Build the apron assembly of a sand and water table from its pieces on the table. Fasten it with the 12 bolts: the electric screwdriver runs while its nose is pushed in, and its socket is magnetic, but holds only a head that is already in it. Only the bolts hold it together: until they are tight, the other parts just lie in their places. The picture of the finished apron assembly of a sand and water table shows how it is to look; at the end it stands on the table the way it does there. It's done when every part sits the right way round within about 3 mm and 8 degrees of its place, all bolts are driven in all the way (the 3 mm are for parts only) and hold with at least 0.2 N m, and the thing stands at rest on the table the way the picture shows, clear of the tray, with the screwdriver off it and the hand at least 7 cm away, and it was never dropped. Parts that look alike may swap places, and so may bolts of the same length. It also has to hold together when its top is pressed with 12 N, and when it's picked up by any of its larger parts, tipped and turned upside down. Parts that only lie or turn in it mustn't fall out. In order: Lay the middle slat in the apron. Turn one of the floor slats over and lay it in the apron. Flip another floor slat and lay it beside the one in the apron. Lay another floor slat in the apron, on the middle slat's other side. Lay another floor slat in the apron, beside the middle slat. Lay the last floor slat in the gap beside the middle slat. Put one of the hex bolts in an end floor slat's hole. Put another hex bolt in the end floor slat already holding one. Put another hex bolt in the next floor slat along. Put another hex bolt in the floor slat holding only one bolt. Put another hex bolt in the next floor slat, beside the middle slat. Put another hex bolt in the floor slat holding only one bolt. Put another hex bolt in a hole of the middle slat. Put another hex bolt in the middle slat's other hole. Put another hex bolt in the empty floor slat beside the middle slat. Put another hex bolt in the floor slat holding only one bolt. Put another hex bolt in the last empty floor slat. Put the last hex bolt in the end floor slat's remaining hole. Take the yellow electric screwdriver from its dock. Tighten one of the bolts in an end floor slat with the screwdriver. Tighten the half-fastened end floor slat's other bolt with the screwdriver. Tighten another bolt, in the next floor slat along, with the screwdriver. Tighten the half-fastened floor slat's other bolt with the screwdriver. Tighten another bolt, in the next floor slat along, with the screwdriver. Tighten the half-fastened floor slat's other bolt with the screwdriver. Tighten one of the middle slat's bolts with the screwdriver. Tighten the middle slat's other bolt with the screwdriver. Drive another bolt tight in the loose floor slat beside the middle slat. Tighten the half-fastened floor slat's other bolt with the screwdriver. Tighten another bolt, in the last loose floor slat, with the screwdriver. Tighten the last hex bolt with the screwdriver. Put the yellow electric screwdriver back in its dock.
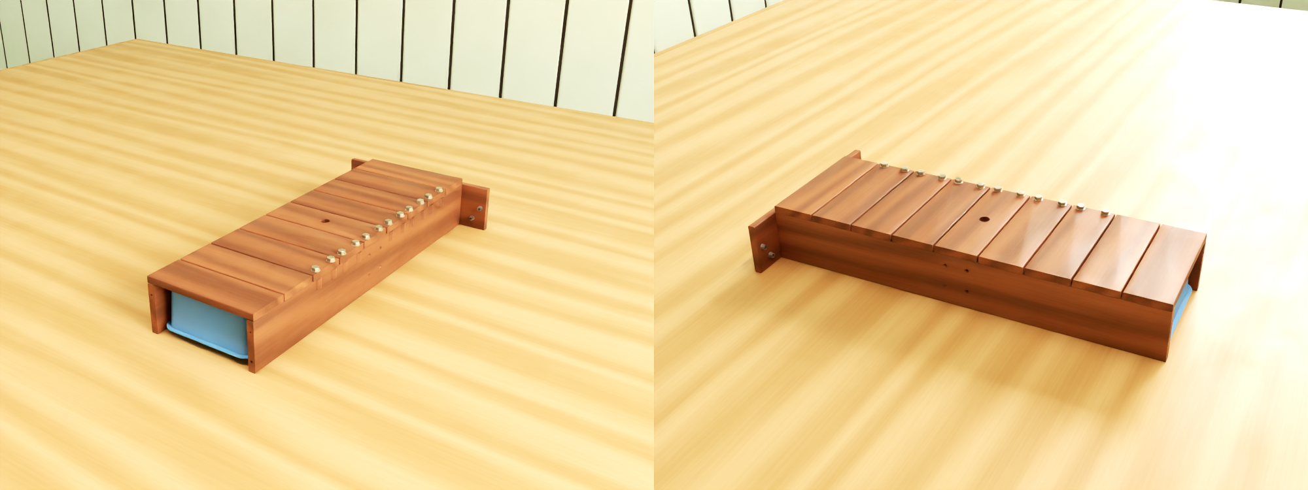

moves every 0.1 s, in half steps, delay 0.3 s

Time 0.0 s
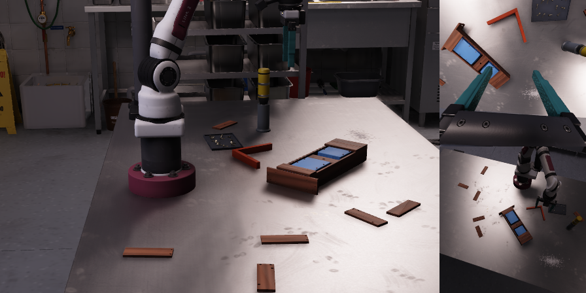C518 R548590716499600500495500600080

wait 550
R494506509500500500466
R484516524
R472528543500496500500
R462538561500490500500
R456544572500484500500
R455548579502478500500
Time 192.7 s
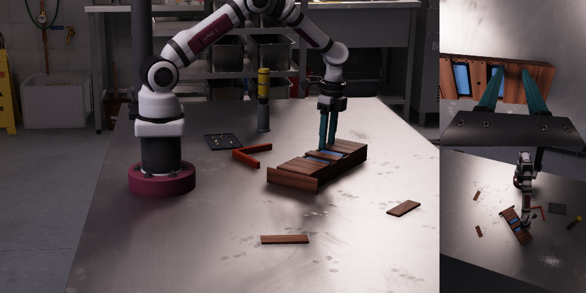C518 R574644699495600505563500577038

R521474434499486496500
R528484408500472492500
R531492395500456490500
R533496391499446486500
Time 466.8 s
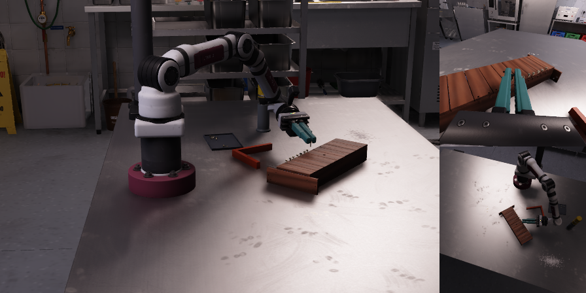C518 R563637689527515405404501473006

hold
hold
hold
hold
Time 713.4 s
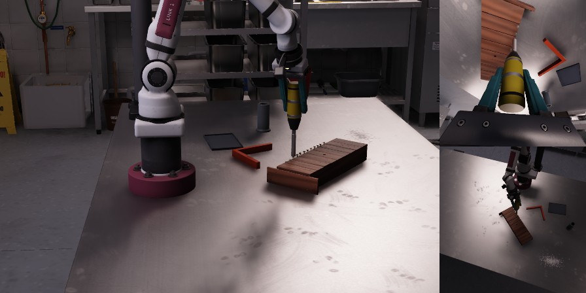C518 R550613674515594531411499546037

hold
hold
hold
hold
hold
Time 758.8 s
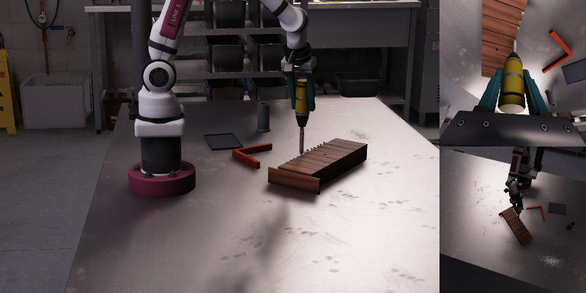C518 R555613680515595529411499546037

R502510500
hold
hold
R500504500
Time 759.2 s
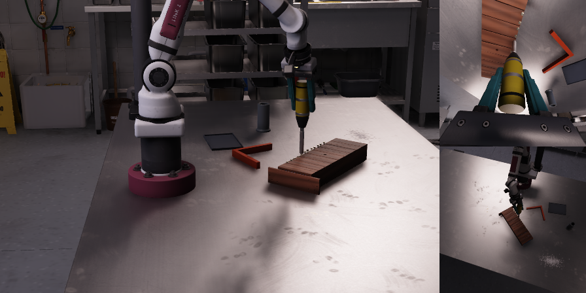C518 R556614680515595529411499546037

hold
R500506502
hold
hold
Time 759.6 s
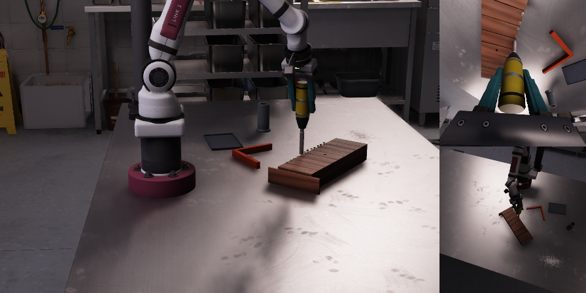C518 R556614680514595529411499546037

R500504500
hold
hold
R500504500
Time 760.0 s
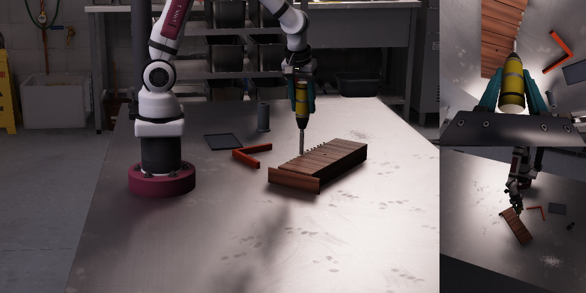C518 R556614680514595529411499546037

hold
R500506500
hold
hold
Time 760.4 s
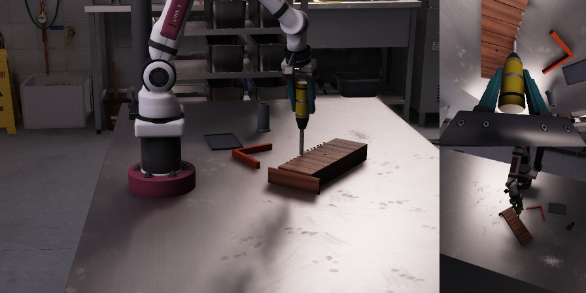C518 R556614680514595529411499546037

hold
hold
R500506500
hold
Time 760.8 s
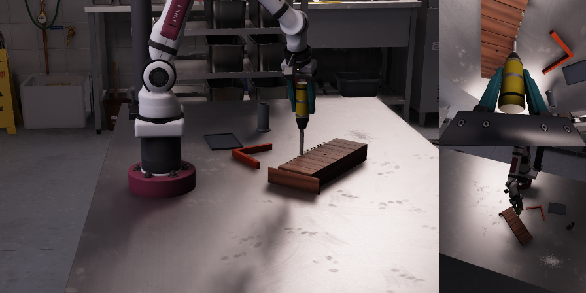C518 R556615680514595529411499546037

hold
hold
hold
hold
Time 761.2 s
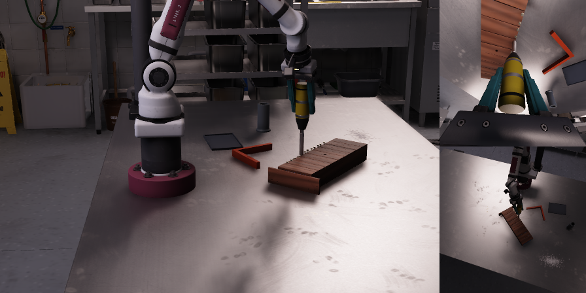C518 R555615680514595529411499546037

hold
hold
R500506500
hold
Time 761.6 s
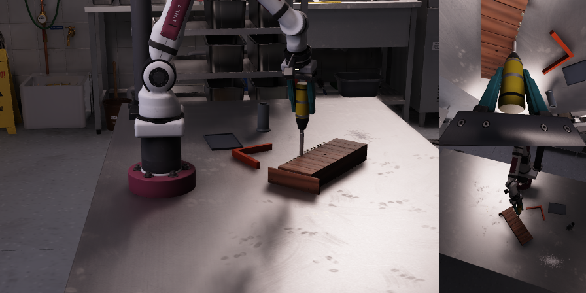C518 R555615680514595529411499546037

hold
hold
hold
R500504502
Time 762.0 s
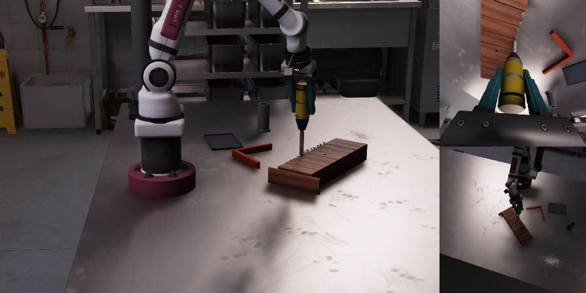C518 R555615680514594529411499546037

hold
R500506502
hold
hold
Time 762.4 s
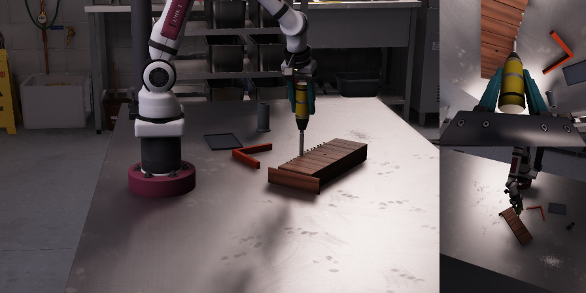C518 R556615680514595529411499546037

R500504500
hold
hold
hold
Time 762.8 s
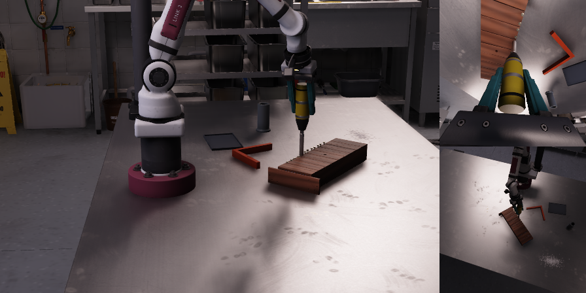C518 R556615680514595529411499546037

hold
R500506500
hold
hold
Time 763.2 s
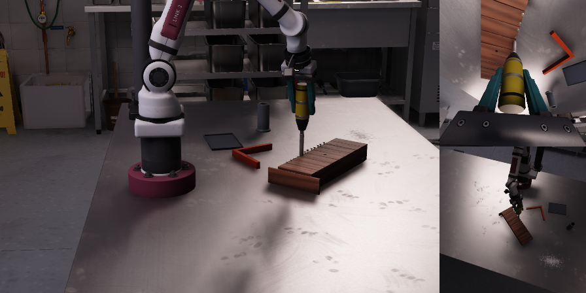C518 R556615680514595529411499546037

hold
hold
hold
hold
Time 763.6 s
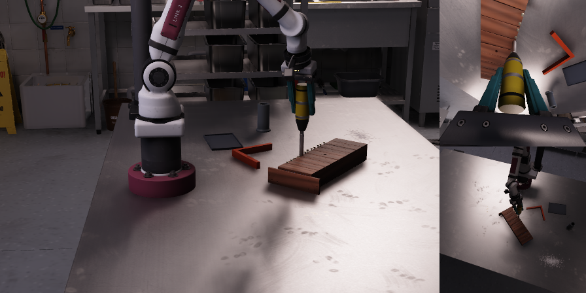C518 R556616680514595529411499546037

hold
hold
hold
hold
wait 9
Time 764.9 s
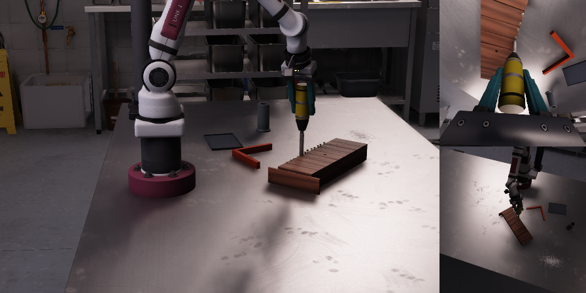C518 R556616680514595529411499546037

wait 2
R502502500498500500500
R504500501496500501500
R508500509491500506500
R513502516484500510500
R517506523480500514500
R522508528479500517500
R523510530479500517500
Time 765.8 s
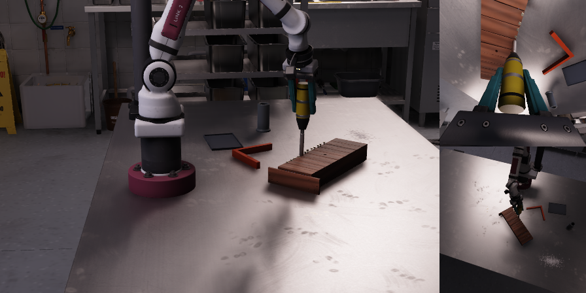C518 R556615681512596527411498546037

R522510528480500514500
R519510525486498511500
R516510519489498508500
R511506512495500503500
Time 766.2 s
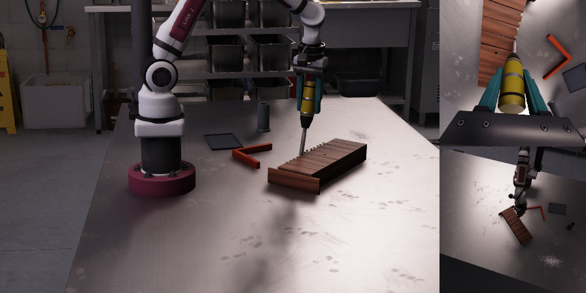C518 R560616686498600508412494547037

R507502507498500498500
hold
R505496503
R502490502505500495500
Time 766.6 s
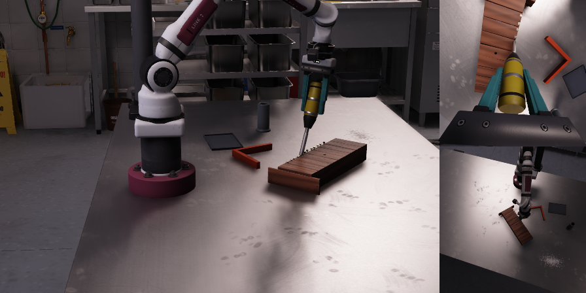C518 R562618689489599496412492547037

R502484500505500495500
R497480496507500494500
R494476493512500489500
R494476489519500484500
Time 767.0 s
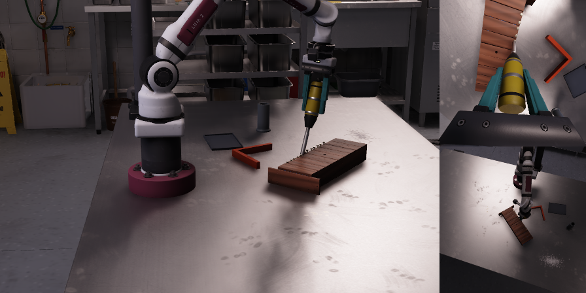C518 R563617690490599497412493547037

R491480486523500483500
R489484484525500481500
R489488484525500481500
R489490484521500483500
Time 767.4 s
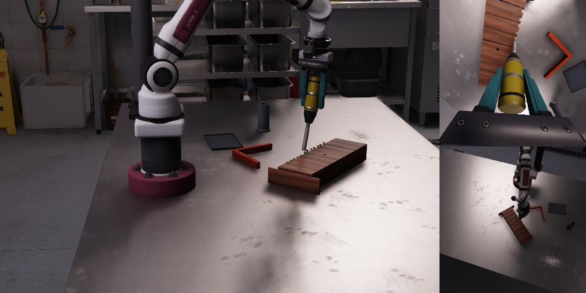C518 R562613688498600506412495547037

R489494486516500487500
R492496489509500492500
hold
hold
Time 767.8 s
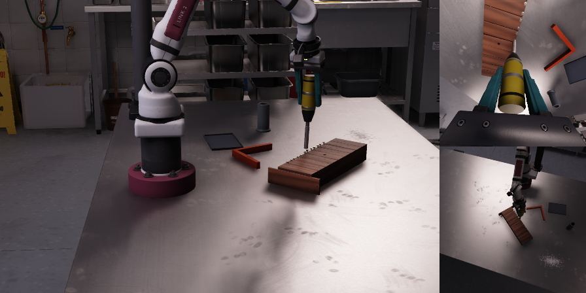C518 R560611685511596524411499546037

hold
hold
hold
hold
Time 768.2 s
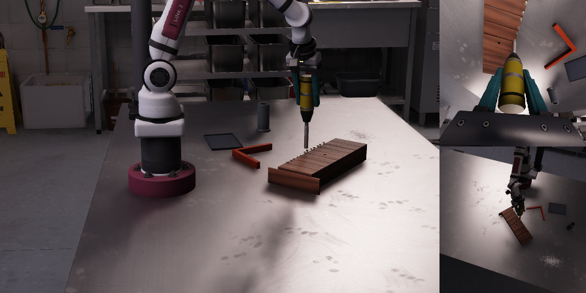C518 R559611684514595528411500546037

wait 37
R498502500
R496504499
R496506499
R498504498
R500504500
R500502500
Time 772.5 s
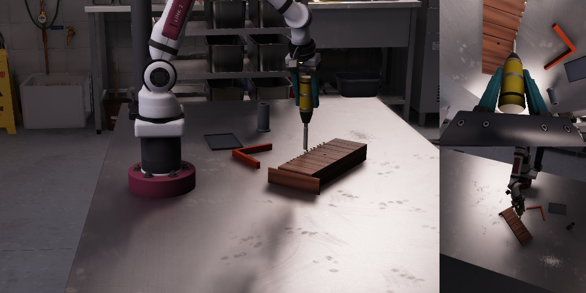C518 R558612684514595528411500546037

R500502500
R500504500
R500504500
R500506502
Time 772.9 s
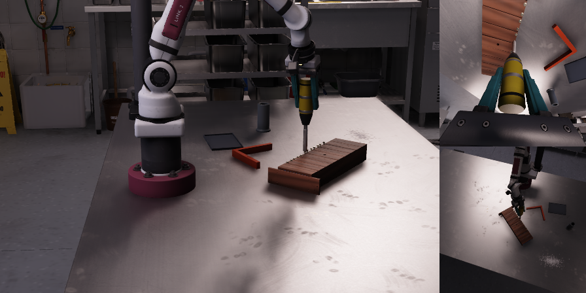C518 R558613684514595528411500546037

R500508502
R500508500
R500508500
hold
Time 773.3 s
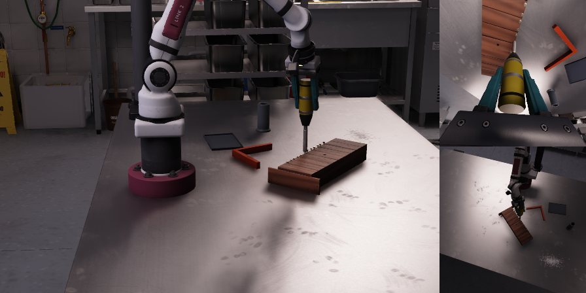C518 R558614684514595528411500546037

hold
hold
hold
R500504500
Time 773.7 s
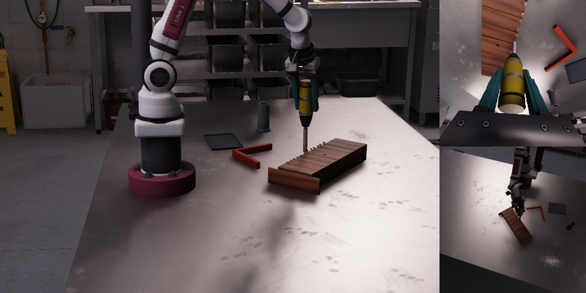C518 R558614684514595528411500546037

hold
R500506502
hold
hold
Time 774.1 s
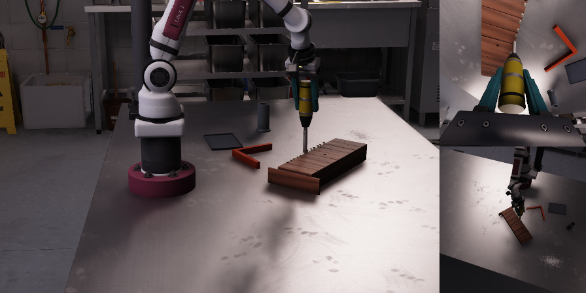C518 R558614684514595528411500546037

hold
hold
hold
hold
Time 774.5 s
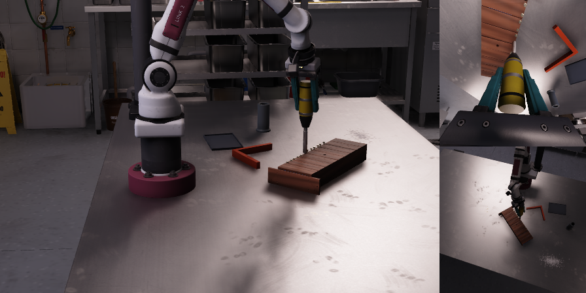C518 R558615684514595527411500546037

R500506500
hold
hold
hold
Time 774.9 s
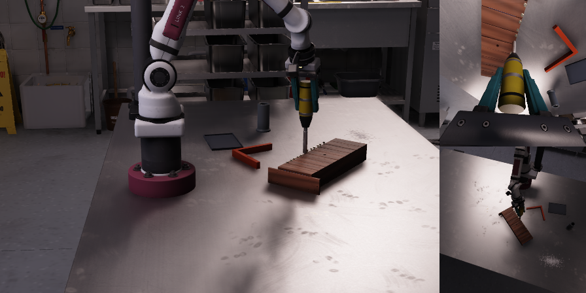C518 R558615684514595527411500546037

hold
hold
hold
hold
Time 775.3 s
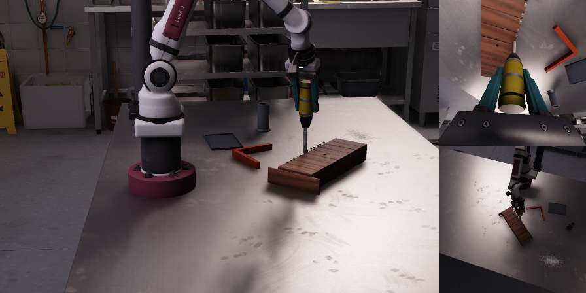C518 R558615684514595528411500546037

R500506502
R498506502
hold
hold
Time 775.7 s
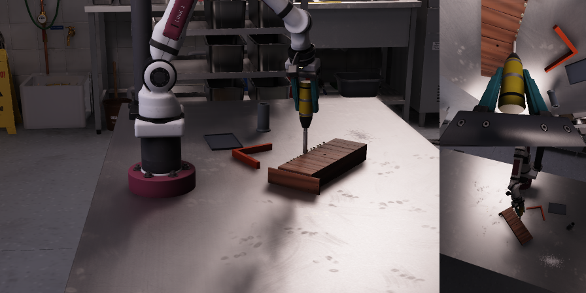C518 R558615684514595528411500546037

R500504500
hold
R500506500
hold
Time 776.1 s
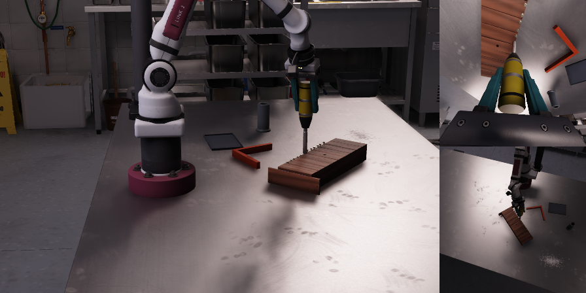C518 R558615684514595527411500546037

hold
hold
hold
hold
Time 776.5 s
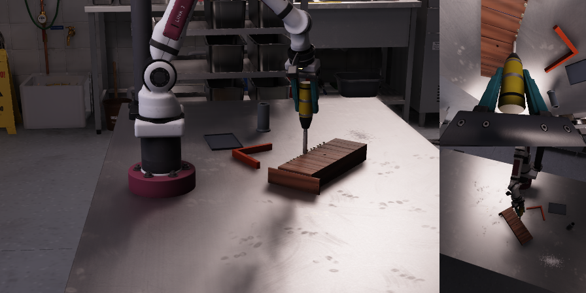C518 R558615684514595528411500546037

hold
hold
hold
hold
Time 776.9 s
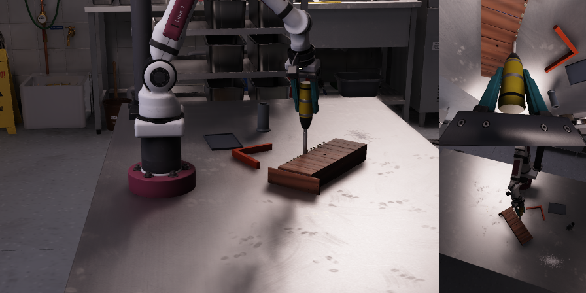C518 R558615684514595528411500546037

R500506502
hold
hold
hold
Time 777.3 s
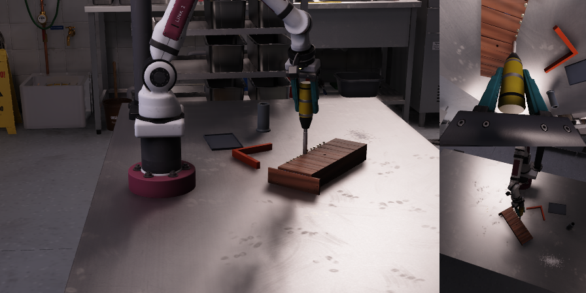C518 R558615684514595528411500546037

R500506500
hold
hold
hold
hold
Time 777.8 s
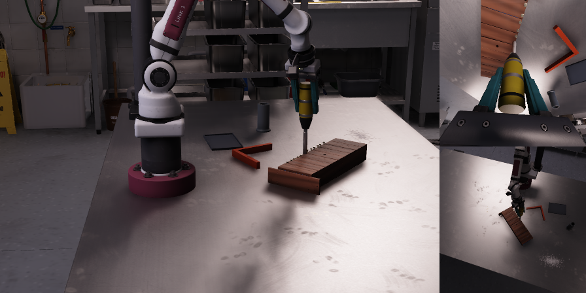C518 R558616684514595528411500546037

hold
hold
hold
hold
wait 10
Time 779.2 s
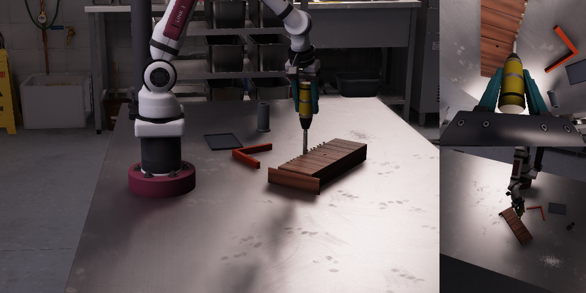C518 R558616684514595528411500546037

hold
hold
hold
hold
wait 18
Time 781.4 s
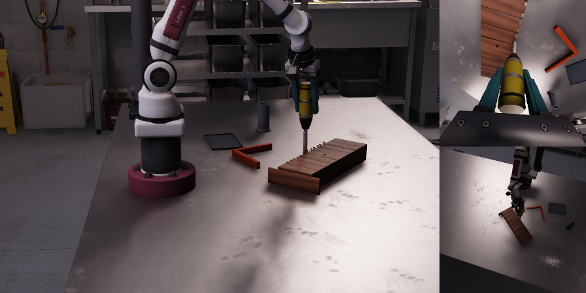C518 R558616684514595528411500546037

R500502502498500500500
R505500503496500503500
R508500509493500506500
R513502516488500511500
R517504523480500514500
R522508528479500517500
R524508528479500515500
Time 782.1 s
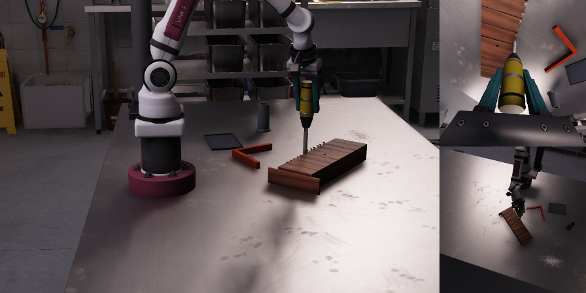C518 R559615685511596525411498546037

R522510526482500514500
R519508523484500511500
R514508520488498509500
R509504512495498503500
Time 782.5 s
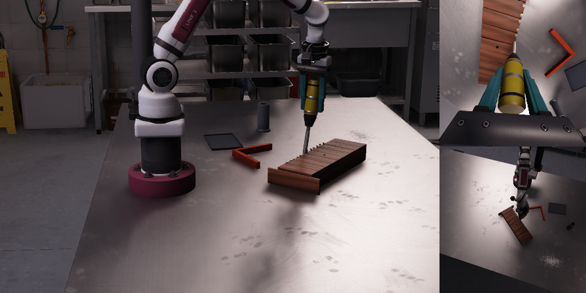C518 R563616689498600507412495547037

R504502507498500500500
R503500504
R502496502
R502492502505500497500
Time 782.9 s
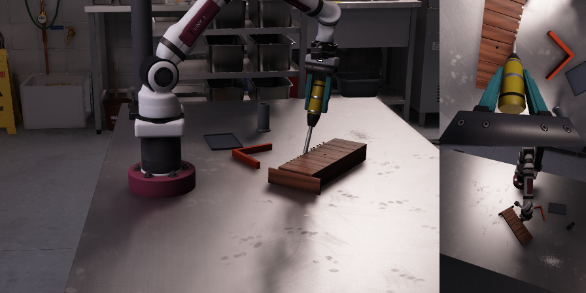C518 R565618693489599495412493547037

R500486500505500497500
R497482495507500494500
R492478491512500489500
R489476488519500484500
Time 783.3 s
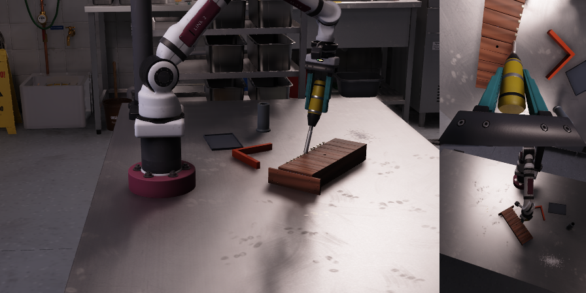C518 R566617693490599496412493547037

R487478484523500483500
R484484483525500483500
R484488483525500481500
R487490484521500483500
